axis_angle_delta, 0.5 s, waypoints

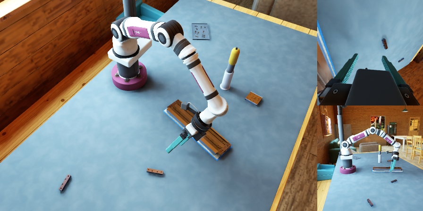R 400 -234 66, -37 -40 -84, -17 -86 49, 74. Camera 606 -670 946, -33 51 -80, 84 55 0

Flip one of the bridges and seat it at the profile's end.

position: -1.1 -4.0 -0.1; rotation: -0.64 -0.67 -0.38 32.8
